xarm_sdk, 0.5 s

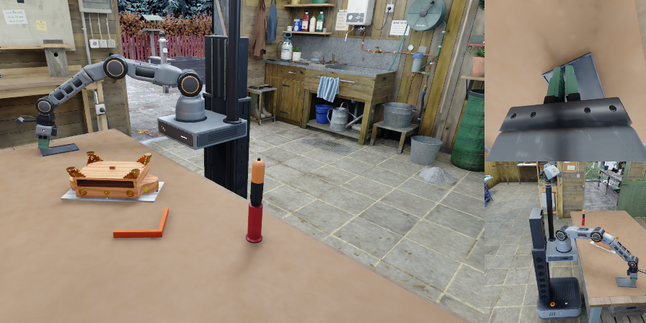R 623 -331 34, 23 -11 -97, -39 -92 1, 6. Base. Camera 927 1250 549, -65 -66 -39, -72 69 3
arm.set_servo_cartesian([623.4, -330.5, 34.3, 179.5, -14.7, -22.7])
arm.set_gripper_position(55)
base.move(0.0, 0.0, 0.0)

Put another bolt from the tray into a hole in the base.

arm.set_servo_cartesian([605.9, -317.5, 51.4, 180.0, -14.3, 10.5])
arm.set_gripper_position(0)
base.move(0.2, 0.0, 0.0)
